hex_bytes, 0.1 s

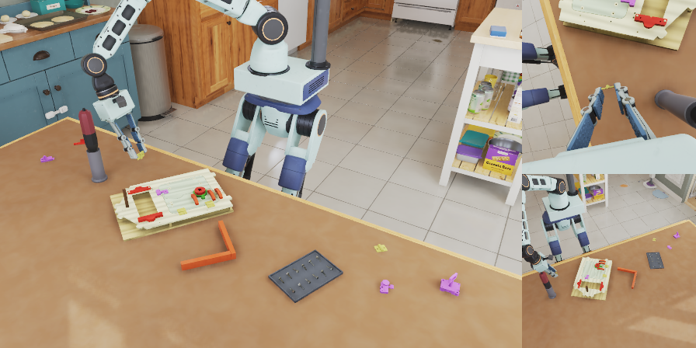R -391 710 1243, 33 94 -11, -56 9 -83, 27. Base. Camera 773, 0 54 84, 100 0 0

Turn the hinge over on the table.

7FE8158107EC8E07D1D57800800800
